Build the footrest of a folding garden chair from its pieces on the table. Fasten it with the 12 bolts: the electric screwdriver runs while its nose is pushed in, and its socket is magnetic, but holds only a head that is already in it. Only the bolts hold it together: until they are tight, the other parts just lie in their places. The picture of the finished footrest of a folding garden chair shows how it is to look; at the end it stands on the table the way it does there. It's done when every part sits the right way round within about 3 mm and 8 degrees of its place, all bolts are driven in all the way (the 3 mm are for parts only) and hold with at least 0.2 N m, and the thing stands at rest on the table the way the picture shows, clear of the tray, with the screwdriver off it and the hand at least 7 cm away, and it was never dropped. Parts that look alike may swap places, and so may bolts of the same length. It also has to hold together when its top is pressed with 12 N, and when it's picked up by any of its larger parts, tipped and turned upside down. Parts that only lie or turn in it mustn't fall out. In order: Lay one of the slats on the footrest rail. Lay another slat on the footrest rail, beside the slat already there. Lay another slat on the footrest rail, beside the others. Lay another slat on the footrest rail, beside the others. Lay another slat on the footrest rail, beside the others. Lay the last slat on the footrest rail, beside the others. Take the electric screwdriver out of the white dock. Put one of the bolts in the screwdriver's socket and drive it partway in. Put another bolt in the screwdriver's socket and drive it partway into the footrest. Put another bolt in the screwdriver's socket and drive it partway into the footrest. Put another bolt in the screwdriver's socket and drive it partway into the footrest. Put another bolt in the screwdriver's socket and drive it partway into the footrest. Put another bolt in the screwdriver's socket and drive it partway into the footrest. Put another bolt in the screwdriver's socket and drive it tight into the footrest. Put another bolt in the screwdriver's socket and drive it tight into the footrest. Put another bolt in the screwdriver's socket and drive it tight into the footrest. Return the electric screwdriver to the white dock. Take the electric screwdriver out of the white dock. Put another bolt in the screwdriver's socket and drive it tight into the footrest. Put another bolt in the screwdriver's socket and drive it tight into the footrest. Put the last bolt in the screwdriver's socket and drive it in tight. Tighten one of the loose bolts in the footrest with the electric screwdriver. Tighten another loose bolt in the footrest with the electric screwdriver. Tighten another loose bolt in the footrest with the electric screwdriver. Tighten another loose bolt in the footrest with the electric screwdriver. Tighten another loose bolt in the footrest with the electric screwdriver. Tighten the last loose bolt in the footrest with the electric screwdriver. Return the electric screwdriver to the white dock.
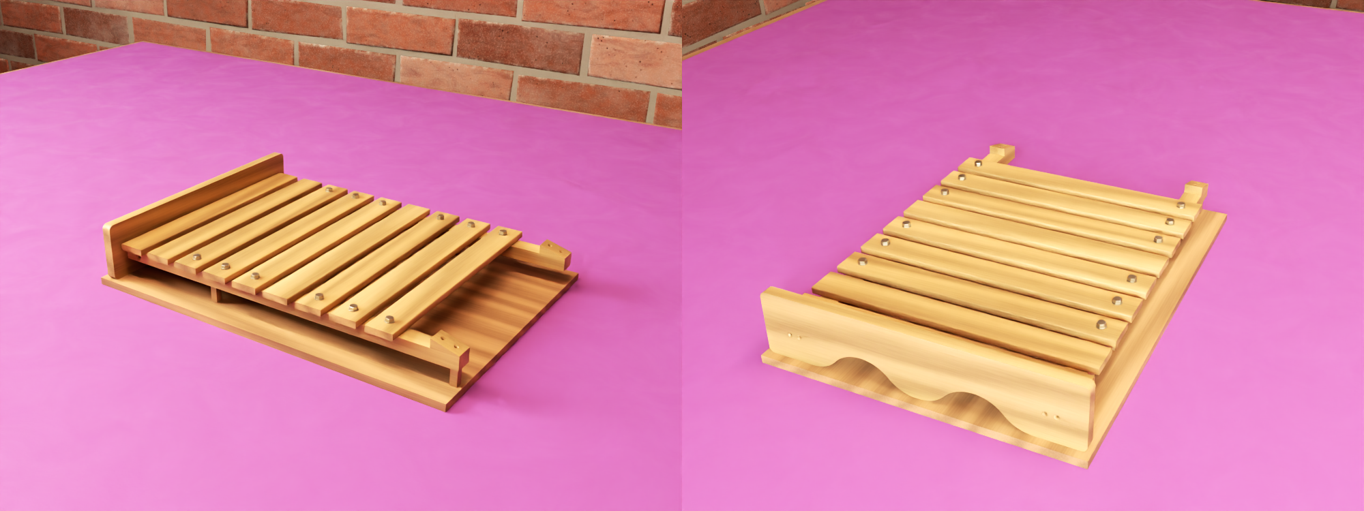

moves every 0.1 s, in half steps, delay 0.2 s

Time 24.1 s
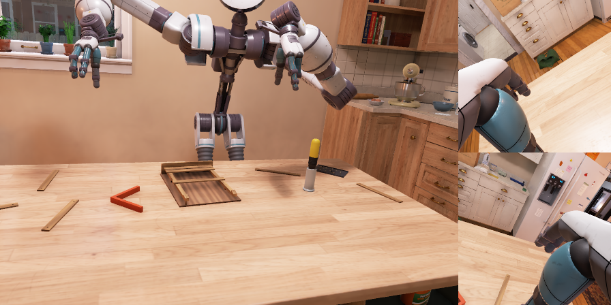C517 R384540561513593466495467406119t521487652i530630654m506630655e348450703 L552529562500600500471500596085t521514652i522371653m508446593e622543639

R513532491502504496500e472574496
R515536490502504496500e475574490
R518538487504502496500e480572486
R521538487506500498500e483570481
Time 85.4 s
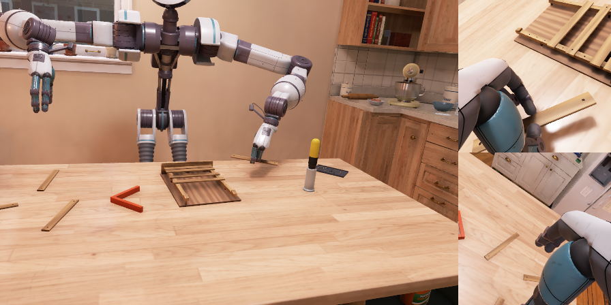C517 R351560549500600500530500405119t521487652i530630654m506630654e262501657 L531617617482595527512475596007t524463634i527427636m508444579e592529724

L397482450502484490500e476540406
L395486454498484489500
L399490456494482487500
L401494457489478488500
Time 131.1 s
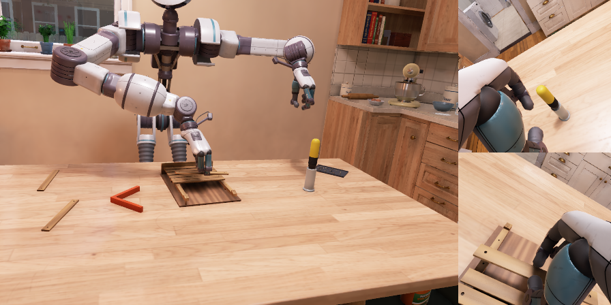C517 R486618564511599508537503407007t524538633i527574635m509556578e358531584 L580559621500600499459501591018t524469634i525415636m508445593e592501758

R500532494531500502500
R502530496521500500500
R501522499e506504500
R499518499503502500500
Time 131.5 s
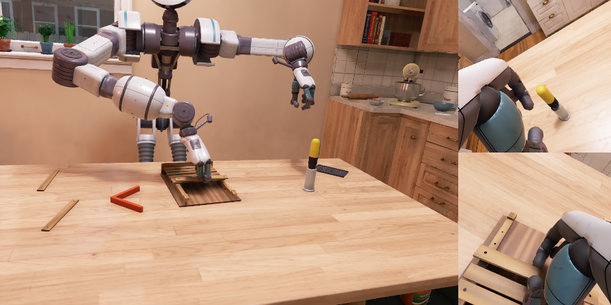C517 R486625564511596526537520409007t524538633i527574635m509556578e359533584 L579559621500600500459501591018t524469634i525415636m508445593e592501758

R500512500
R499508501500500500500
Rt500503499i500497499
Rt500501500i500499500
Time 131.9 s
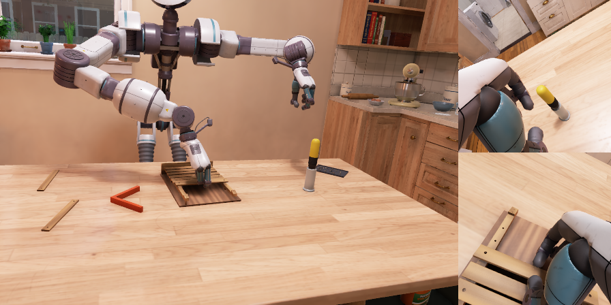C517 R486627564511596527537521409007t524538633i527574635m509556578e360533584 L580559621500600500459501591018t524469634i525415636m508445593e592501758

Rt500499500i500501500
hold
Rt500498500i500502500
Rt500497500i499505500m500499504
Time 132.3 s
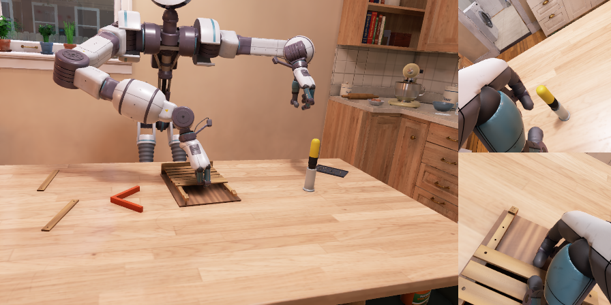C517 R486627564511596527537521409008t524537634i527575636m509556578e360533584 L579559621500600500459501591018t524469634i525415636m508445593e592501758

Rt500494500i499508499m500499507
Rt500494500i499508500m500500507
Rt500497500i499506500m500500508
Rm500500507
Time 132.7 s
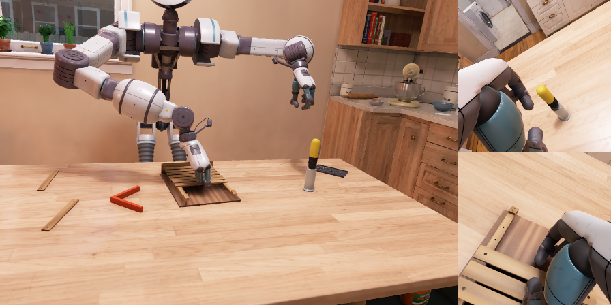C517 R486627564511596527537521409016t524532633i526582635m509555584e360533584 L579559621500600500459501591018t524469634i525415636m508445593e592501758

Rt500501500m500499506
Rm500499504
hold
Rm500500501
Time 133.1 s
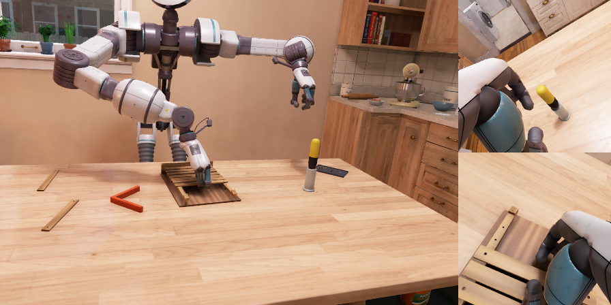C517 R486627564511596527537521409018t524532633i525585635m508554592e360533584 L580559621500600500459501591018t524469634i525415636m508445593e592501758

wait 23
R500498500
R500494500
R500488500
R501486501
R496480498t500499500i500501500
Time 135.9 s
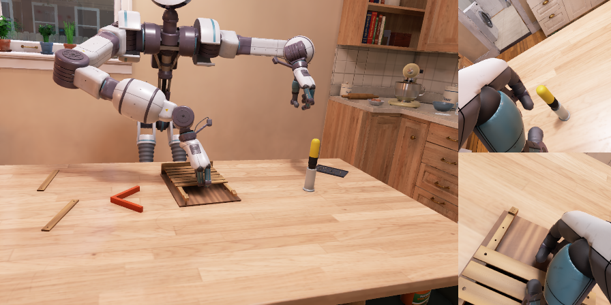C517 R486626564511596527537521409018t524532633i525585635m508554593e359533584 L580559621500600500459501591018t524469634i525415636m508445593e592501758

R482474486500496503500
R463466471500490508500
R442466458498480515500t500499500e472448493
R424470450499472520500
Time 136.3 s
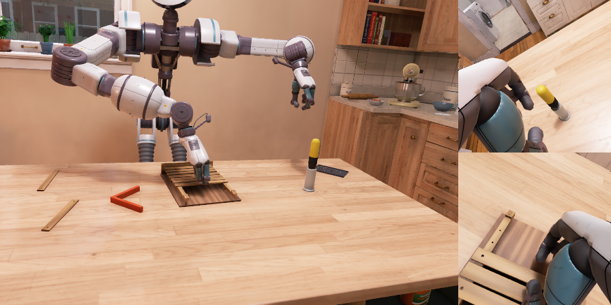C517 R482621562508596527539522410019t524531633i525586635m508554593e357529583 L580559621500600499459501591018t524469634i525415636m508445593e592501758

R414474445500470518500
R411480445503470516500e453458502
R410484444505472512500
R408484442508472509500
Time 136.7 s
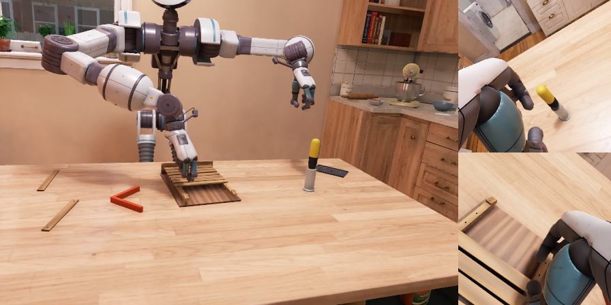C517 R465616552491596526553527420019t524530633i525586635m508554593e348520583 L580560621500600500459501591018t524469634i525415636m508445593e592501758

R406492442508472506500e451484511
R407492441507472505500
R407492441507472502500
R408494442508472500500
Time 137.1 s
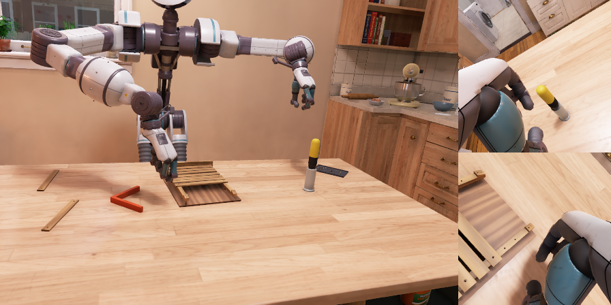C517 R446614540481594528566533433019t524530633i525586635m508554593e338516585 L579559621500600499459501591018t524469634i525415636m508445593e592501758

R408494442507472496500e459504515
R407496441506472495500
R404498441505470493500
R406500442503468489500
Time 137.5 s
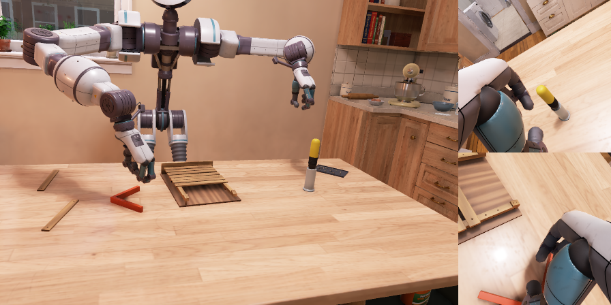C517 R427613529478593528579534449019t524530633i525586635m508554593e330517589 L580559621500600499459501591018t524469634i525415636m508445593e592501758

R406500442504468486500e474522513
R408498442501468483500
R415500447498468480500
R421502453497468479500
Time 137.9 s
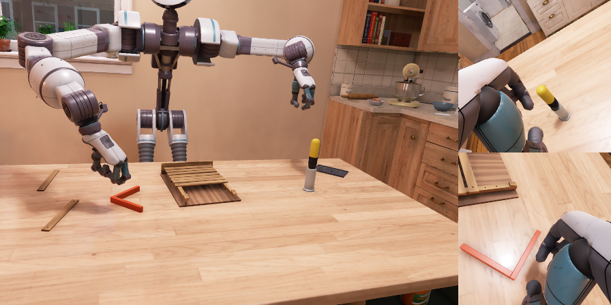C517 R408612518481595525591527468019t524530633i525586635m508554593e324522592 L579560621500600500459500591018t524469634i525415636m508445593e592502758

R429508462494470478500e497526508
R435510466493472477500
R441512470490474477500
R448520477490478480500
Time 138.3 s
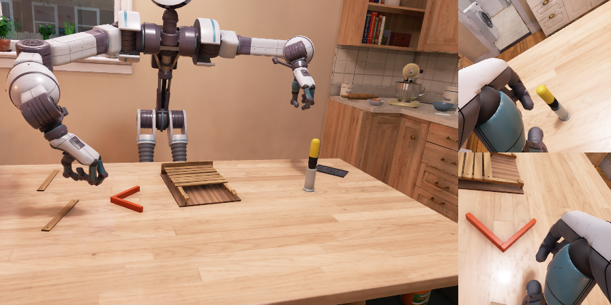C517 R393613509492598518599510488019t524530633i525586635m508554593e322527594 L579559621500600499459501591018t524469634i525415636m508445593e592501758

R463522482492486488500
R478520487
R492512494500498500500
R499504499
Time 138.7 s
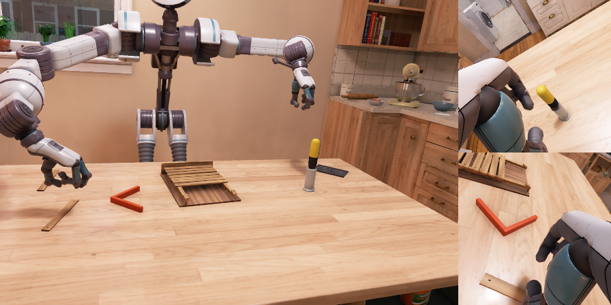C517 R386617505501599512600499498019t524530633i525586635m508554593e323533595 L579559621500600500459501591018t524469634i525415636m508445593e592501758

hold
hold
hold
hold
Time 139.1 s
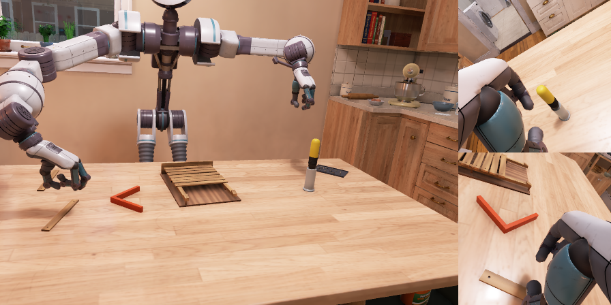C517 R385617505500599512600500499019t524530633i525586635m508554593e324533595 L580559621500600500459501591018t524469634i525415636m508445593e592501758

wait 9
R499504499
R499514493
R498532486
R497554479500498500500
